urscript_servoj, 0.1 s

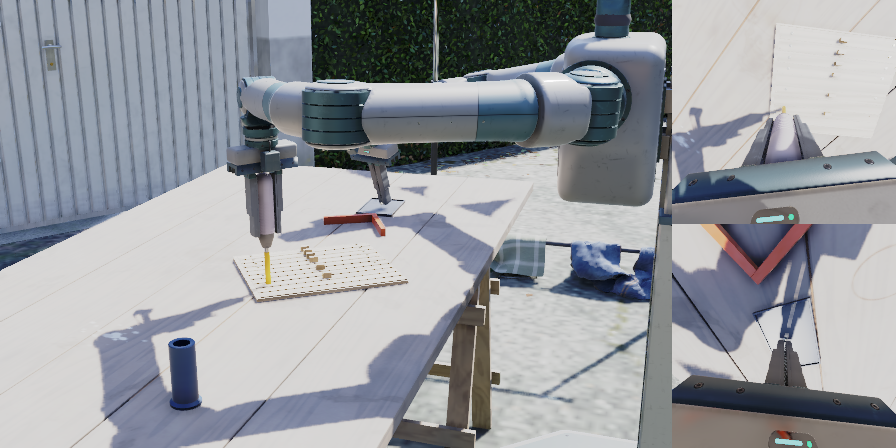R joints 74 44 -82 93 72 -104 160, 610 -359 29, -12 -29 -95, 93 -37 0, 2. L joints 93 41 -95 91 -87 87 11, 658 260 127, -1 0 -100, -62 -78 1, 35. Torso joints 629. Base. Camera -41 1696 618, 34 -89 -29, -94 -35 -2
servoj([1.2961, 0.7692, -1.4326, 1.6218, 1.2612, -1.8218, 2.7854]) # right
rq_move(251) # right
servoj([1.6293, 0.7186, -1.6535, 1.5930, -1.5241, 1.5252, 0.2003]) # left
rq_move(185) # left
set_torso([0.629])
set_base([0.000, 0.000, 0.0000])

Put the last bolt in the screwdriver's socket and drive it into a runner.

servoj([1.3005, 0.7679, -1.4304, 1.6186, 1.2645, -1.8273, 2.7828]) # right
rq_move(255) # right
servoj([1.6247, 0.7199, -1.6556, 1.5949, -1.5297, 1.5188, 0.2008]) # left
rq_move(255) # left
set_base([0.000, 0.000, 0.0002])
